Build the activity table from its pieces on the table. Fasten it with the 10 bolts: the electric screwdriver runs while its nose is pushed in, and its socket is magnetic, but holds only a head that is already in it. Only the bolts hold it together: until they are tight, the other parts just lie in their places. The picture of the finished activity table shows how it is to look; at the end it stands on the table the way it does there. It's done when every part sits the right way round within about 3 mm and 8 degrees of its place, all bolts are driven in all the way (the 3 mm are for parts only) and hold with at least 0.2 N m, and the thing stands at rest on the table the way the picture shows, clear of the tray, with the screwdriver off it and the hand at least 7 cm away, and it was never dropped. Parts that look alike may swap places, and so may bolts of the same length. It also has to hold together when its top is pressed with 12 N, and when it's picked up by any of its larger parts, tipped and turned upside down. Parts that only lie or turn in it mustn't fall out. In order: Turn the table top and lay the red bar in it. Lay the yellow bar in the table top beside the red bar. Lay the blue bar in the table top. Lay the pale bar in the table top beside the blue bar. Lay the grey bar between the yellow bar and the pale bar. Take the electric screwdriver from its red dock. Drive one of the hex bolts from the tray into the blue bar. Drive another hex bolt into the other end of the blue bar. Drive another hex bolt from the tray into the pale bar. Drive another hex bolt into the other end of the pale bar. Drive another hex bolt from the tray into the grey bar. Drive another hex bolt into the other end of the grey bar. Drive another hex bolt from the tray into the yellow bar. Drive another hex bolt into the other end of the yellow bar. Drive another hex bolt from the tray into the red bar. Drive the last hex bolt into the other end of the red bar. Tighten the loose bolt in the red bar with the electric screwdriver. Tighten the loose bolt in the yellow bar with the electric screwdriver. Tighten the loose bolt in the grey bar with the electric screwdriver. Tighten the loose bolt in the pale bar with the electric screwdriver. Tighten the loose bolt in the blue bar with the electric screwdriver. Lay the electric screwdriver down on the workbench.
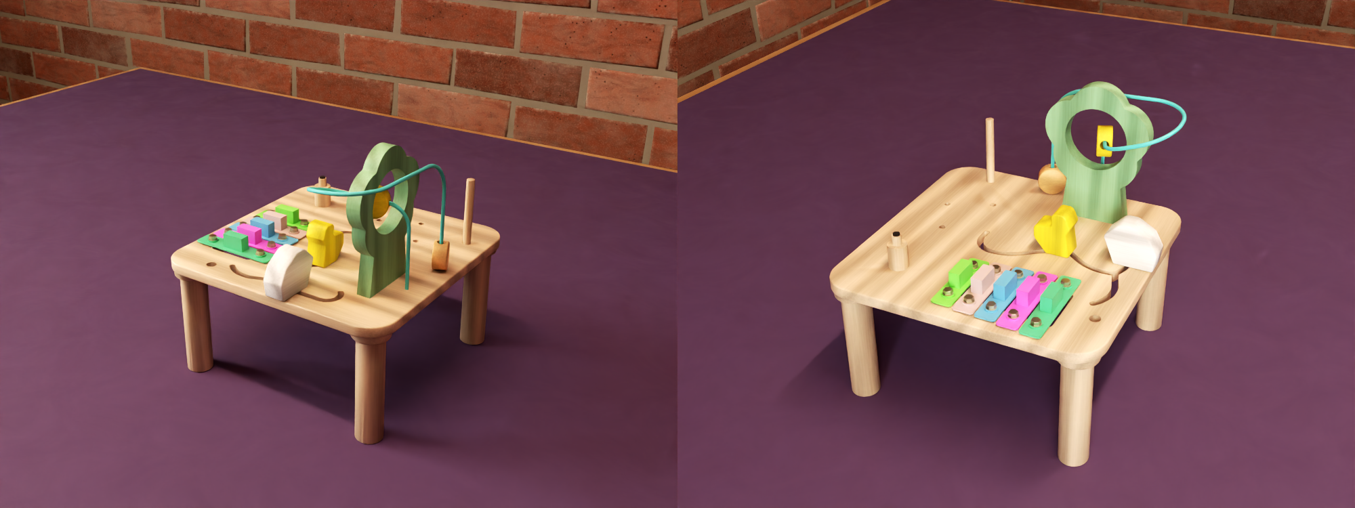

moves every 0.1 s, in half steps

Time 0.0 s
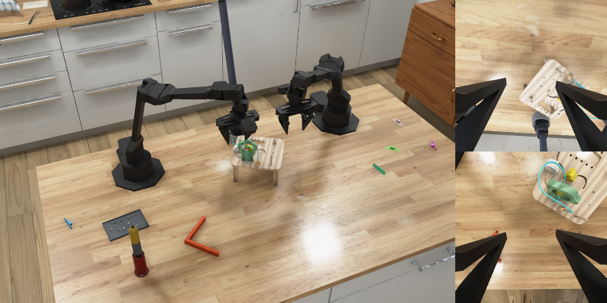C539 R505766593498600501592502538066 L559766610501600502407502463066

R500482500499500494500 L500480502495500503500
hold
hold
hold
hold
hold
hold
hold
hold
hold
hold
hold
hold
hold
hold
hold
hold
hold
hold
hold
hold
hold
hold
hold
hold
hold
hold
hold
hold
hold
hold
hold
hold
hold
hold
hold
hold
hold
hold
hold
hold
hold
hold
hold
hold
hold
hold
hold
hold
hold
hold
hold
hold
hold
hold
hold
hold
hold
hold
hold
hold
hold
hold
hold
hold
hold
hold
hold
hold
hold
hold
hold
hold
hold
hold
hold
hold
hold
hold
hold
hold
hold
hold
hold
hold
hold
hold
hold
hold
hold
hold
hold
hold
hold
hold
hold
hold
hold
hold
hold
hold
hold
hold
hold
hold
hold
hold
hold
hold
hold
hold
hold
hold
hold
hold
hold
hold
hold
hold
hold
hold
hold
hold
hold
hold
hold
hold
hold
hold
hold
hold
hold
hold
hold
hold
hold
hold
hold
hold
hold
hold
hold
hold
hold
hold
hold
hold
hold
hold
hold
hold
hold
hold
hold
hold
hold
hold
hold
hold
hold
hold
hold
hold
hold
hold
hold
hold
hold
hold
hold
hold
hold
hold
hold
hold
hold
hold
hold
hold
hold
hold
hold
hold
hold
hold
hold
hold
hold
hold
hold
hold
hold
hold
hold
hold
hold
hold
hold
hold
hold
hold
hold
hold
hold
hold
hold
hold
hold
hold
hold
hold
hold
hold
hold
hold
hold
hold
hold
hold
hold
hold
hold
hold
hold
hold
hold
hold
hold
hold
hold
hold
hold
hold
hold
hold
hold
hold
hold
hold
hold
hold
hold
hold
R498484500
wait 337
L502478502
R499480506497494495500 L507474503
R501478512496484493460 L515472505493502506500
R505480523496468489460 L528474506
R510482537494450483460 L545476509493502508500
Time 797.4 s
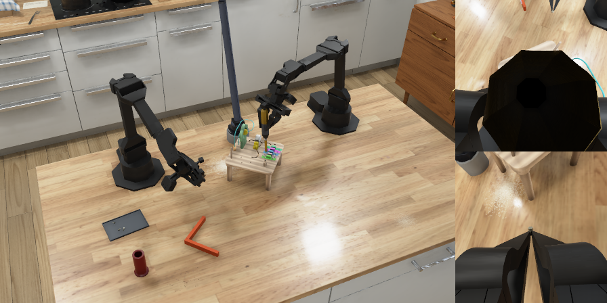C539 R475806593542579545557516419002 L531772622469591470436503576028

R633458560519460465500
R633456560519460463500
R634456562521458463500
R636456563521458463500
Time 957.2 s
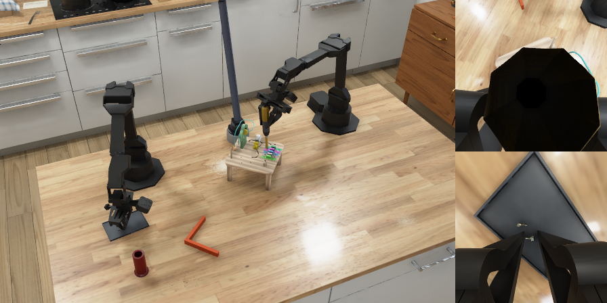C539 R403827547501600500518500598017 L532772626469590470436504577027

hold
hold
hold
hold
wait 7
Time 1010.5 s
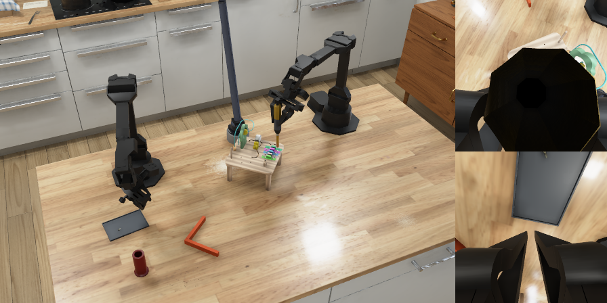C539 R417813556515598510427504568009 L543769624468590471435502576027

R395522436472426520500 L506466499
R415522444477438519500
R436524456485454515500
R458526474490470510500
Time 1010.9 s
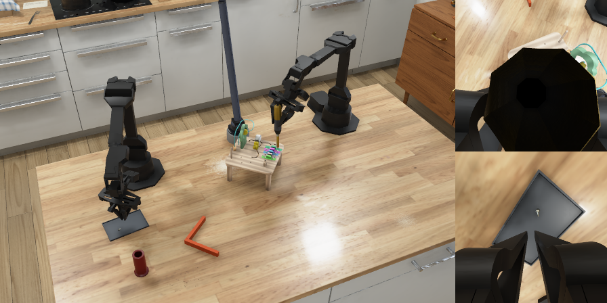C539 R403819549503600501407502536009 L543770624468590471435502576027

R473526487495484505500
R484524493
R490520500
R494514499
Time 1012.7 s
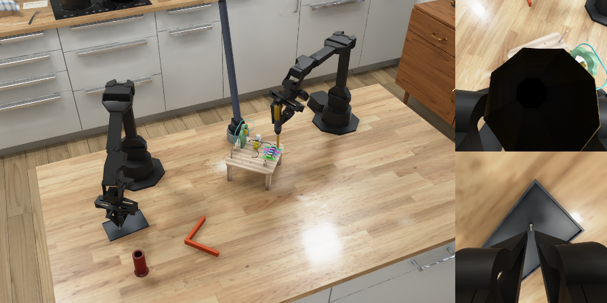C539 R399824548501600500404501529009 L543770624468590471435502576027

hold
hold
hold
hold
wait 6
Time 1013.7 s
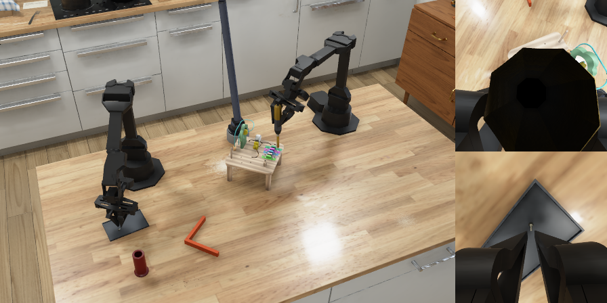C539 R399824548501600500404501529009 L543770624468590471435502576027

hold
hold
hold
hold
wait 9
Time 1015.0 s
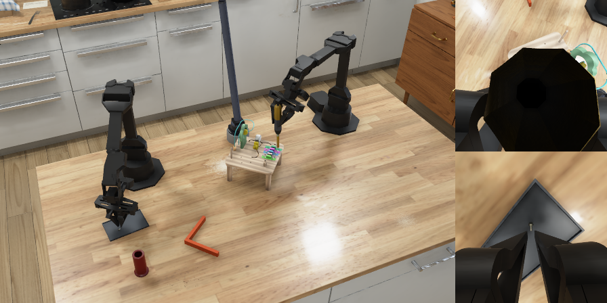C539 R399824548501600500404501529009 L543770624468590471435502576027

hold
hold
hold
hold
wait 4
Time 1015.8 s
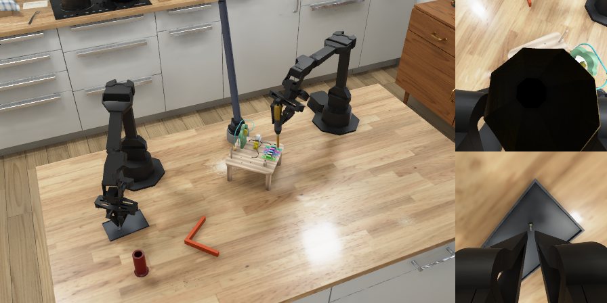C539 R399824548501600500404501529009 L543770624468590471435502576027

hold
hold
hold
hold
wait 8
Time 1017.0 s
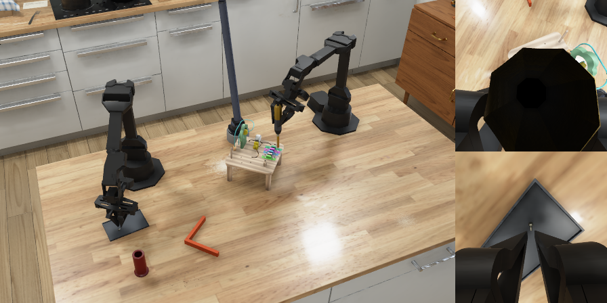C539 R399824548501600500404501529009 L543770624468590471435502576027

hold
hold
hold
hold
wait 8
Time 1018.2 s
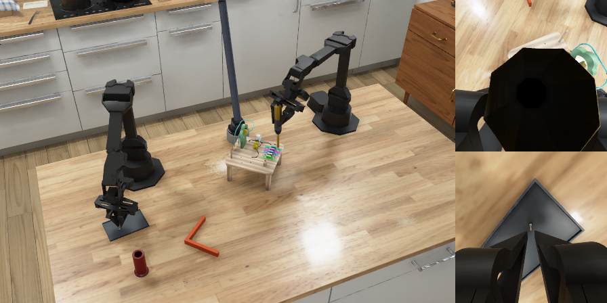C539 R399824548501600500404501529009 L543770624468590471435502576027

hold
hold
hold
hold
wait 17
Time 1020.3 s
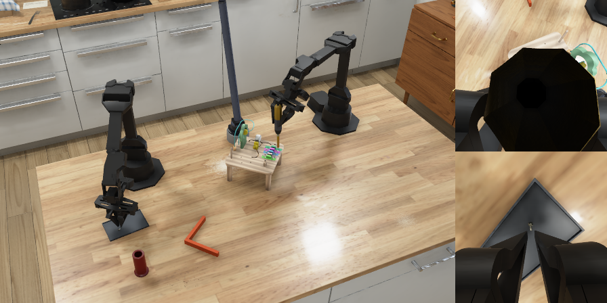C539 R399824548501600500404501529009 L543770624468590471435502576027

hold
hold
hold
hold
L502462500
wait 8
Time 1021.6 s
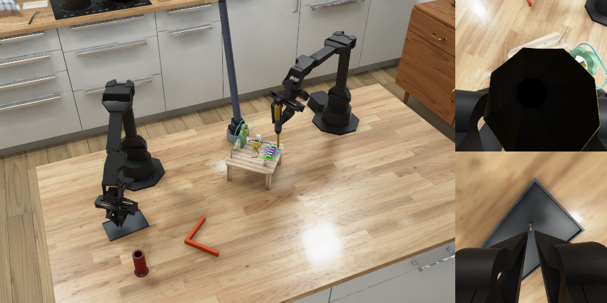C539 R399824548501600500404501529009 L543770624468590471435502576027

hold
R497498496 L504464501
R495502495 L509466504
R495506495 L511468506
R495510495 L513470505
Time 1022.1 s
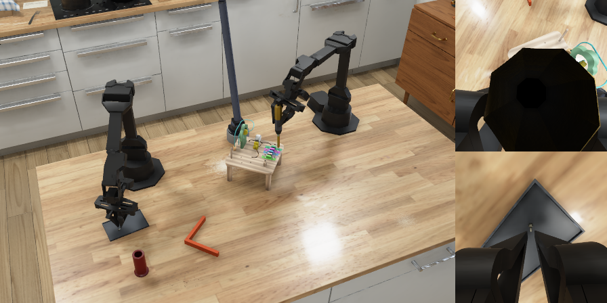C539 R399825548501600500404501529009 L544770625468590471435502576027

R495510495 L511468504
R497506495 L509468502
R497502495
R497500495 L504466501
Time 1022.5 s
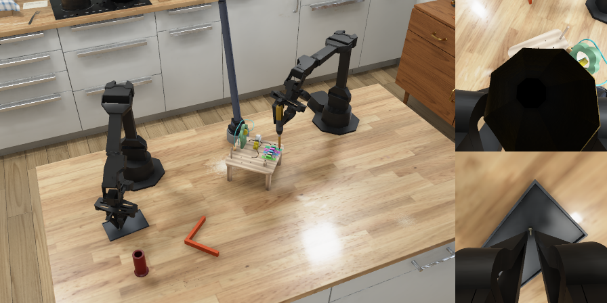C539 R399826547501600500404501529009 L545771625468590471435502576027

R497498495498500500491 L504466499
L502466500
L502466498
L502466498
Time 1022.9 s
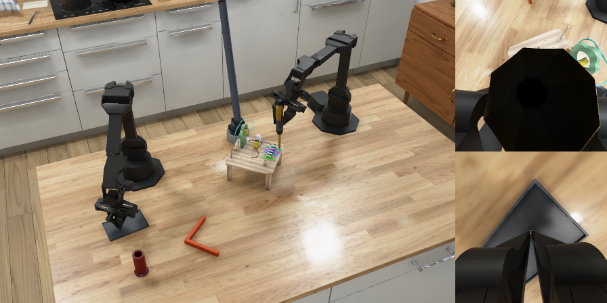C539 R399827547501600500404501529002 L545771625468590471435502576027

L501468496
L502470498
L501472496
L499472496
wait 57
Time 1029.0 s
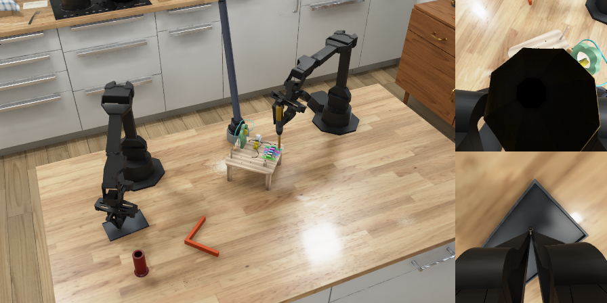C539 R399827547501600500404501529002 L545771625467590470435502576027

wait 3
R496490493 L498470498
R496480489494500501500 L496470503
R497470486 L495470505
R499458484492502500500 L495472505
R505452487492506500500 L495474505
R516456497495512497500 L497476505
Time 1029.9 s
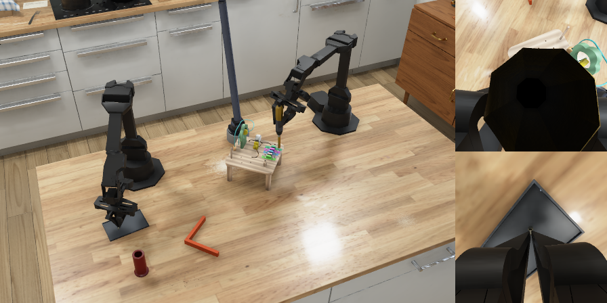C539 R399824548501600501405501530002 L545771625468590470435502576027

R533464509499524494500 L497476505
R553468519502538489500
R574470531505554487500 L496472503
R593470546511570483500 L500474500
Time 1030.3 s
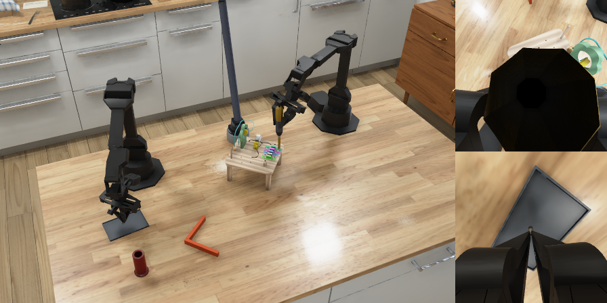C539 R405821551505600503412503548002 L545772625467590470435502576027

R610468555516580480500 L502476498
R621466560523586481500
R626466565529588482500
R631466568536588484500
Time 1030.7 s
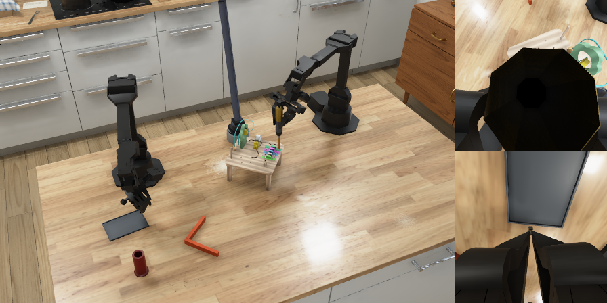C539 R422817560517598510445501583002 L545772625467589470435502576027

R633466568540588487500
R634464564543586491500
R634462562546584494500
R631460560551580498500
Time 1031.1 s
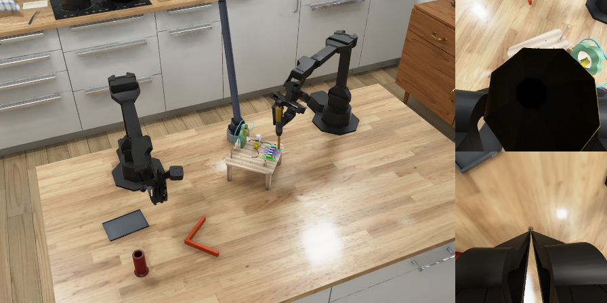C539 R442814571529593522492479597002 L545772625467589470435502576027

R633458560553578501500
R634458562558574504500
R636458565561572510500
R637460567564568515500
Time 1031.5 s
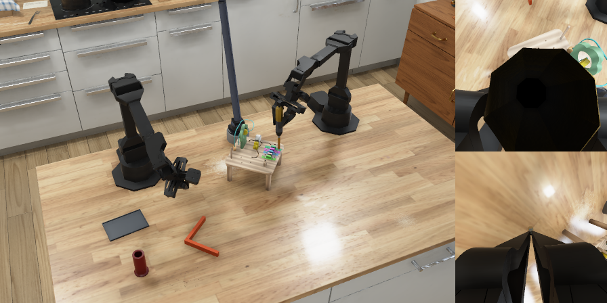C539 R462809582538585536535451580002 L545772625467589470435502576027

R637460567568564520500
R637460567569562524500
R637458569572558530500
R637458569573554536500
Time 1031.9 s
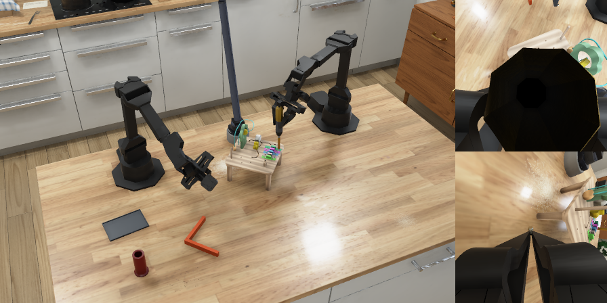C539 R482804593542574553567436537002 L545772625467589470435502576027

R638458571574548540500
R638458571573544546500
R633456570572540550500
R629456569570534553500
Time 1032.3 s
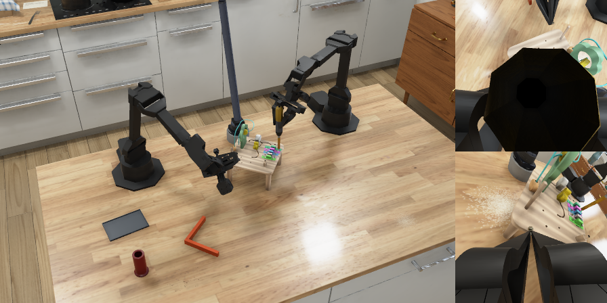C539 R502800604540560569587452491002 L545772625467589470435502576027

R620456563566528551500
R606458555559520549500
R587462545547514541500
R566466533535508529500
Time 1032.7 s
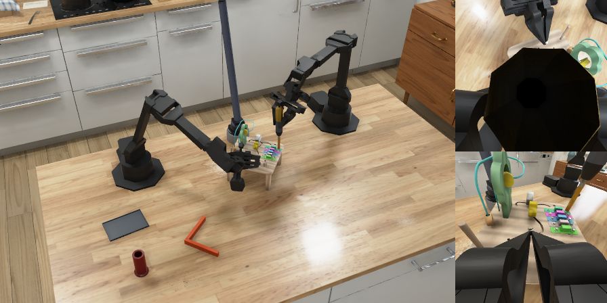C539 R518796613534546582594489467002 L545772625467589470435502576027

R546474523522504518500
R526486515512502508500
R515496511
R510502508
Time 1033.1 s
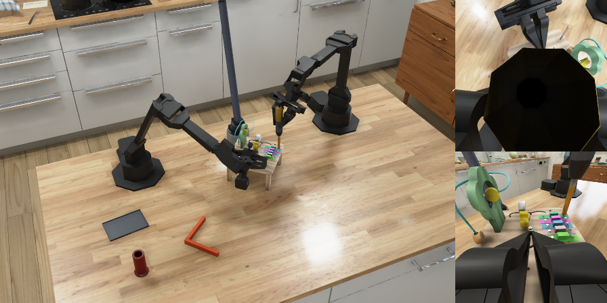C539 R522796616532541586593502464002 L545772625467589470435502576027

R510506508502500498500
R508508509
R506508509
R506502509
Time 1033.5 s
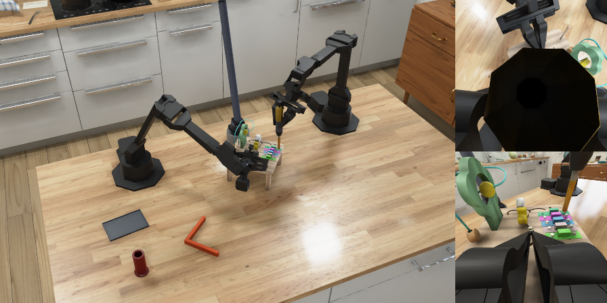C539 R523799617532541586593502464002 L545772625467589470435502576027

R506498507
R504494507
hold
hold
R503490505
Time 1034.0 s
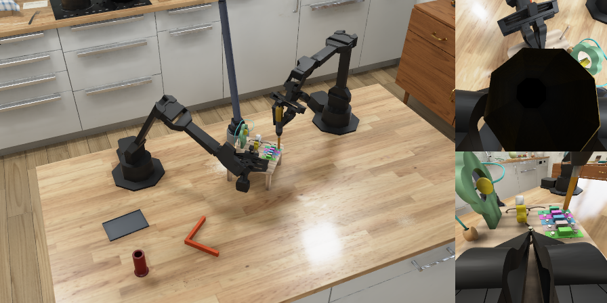C539 R523800617532541586593502464002 L545772625467589470435502576027

hold
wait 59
R503492504 L504476499
R503498505 L504476501
R501502506 L505480503
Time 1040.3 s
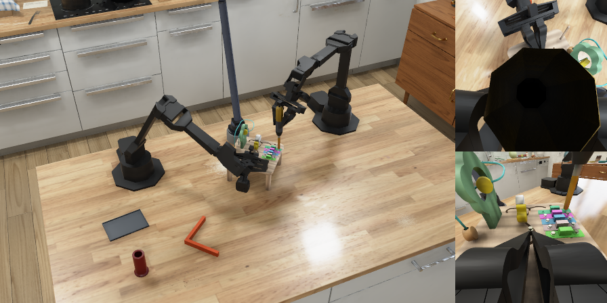C539 R523800617532541586593502464002 L545772625467589470435502576027

R501502506 L507484505
R498502502 L508492507
R498504498 L510498508
R497506496 L510504508
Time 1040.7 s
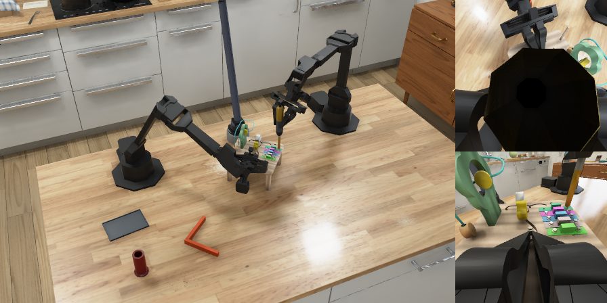C539 R523802617532540586593502464002 L545772626466588468435502576027

R495508495 L510508510
R495510497 L510512508
L510514508
L510516508
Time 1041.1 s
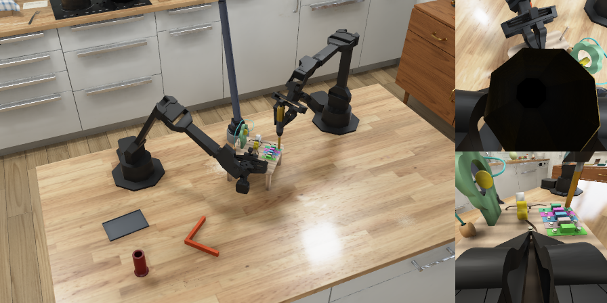C539 R523802617533539586593501464002 L546773626464587467435502576027

R497510496
L508516507
hold
L503508504
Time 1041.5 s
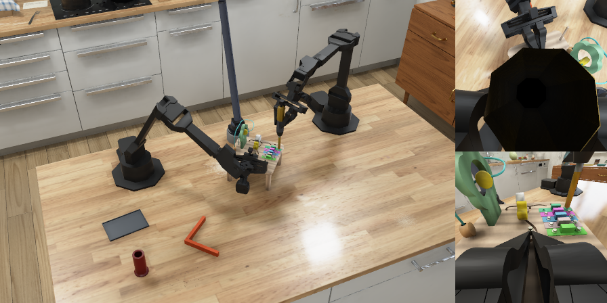C539 R523802617533539586593501464002 L546773627464587466435503576027

L498498498
L494486493
R498508498 L489474488
R500508498 L488466484
